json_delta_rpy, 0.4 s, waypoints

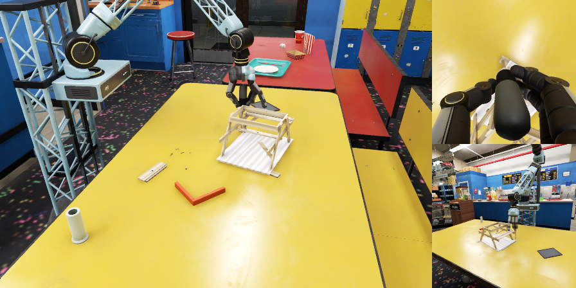R 745 70 153, 5 1 -100, 98 18 5, 23, tips 0 -21 175, 30 19 177, 0 25 178, -30 95 176. Base. Camera 826 -1326 729, -12 86 -49, 99 14 -1

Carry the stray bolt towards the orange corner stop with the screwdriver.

{"arm": {"position": {"x": 5.3, "y": 1.2, "z": 1.6}, "rotation": {"roll": 0.3, "pitch": 0.4, "yaw": 31.2}, "grip": 0.06, "thumb": {"thumb_x": 0.0, "thumb_y": 23.1, "thumb_z": -10.0}, "index": {"index_x": 0.0, "index_y": -21.2, "index_z": -9.6}, "middle": {"middle_x": 0.0, "middle_y": -18.1, "middle_z": -6.1}}, "base": {"forward": 0.0, "left": 0.1, "turn_left": 0.0}}
